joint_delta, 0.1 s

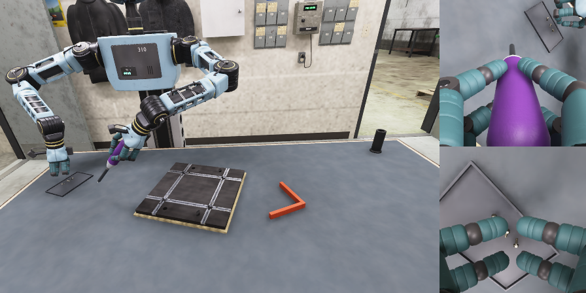R joints 54 68 -89 113 -124 70 26, 383 -308 33, 6 -11 -99, -88 -47 0, 6, tips 19 -11 109, 19 11 109, -19 11 109, -19 -11 109. L joints 71 38 -86 88 113 -53 74, 492 11 181, -6 -71 -70, -76 -42 49, 8, tips 21 12 130, 19 -13 130, -19 -6 128, -19 7 128. Torso joints 733. Base. Camera 1162 385 548, -89 -4 -46, -2 100 -5

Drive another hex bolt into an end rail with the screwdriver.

R489506488503486473453499t500500500i500500501m500499500r500500500 L586498476484457399423492t497487494i500520490m500516492r500486493 T499 B500500500
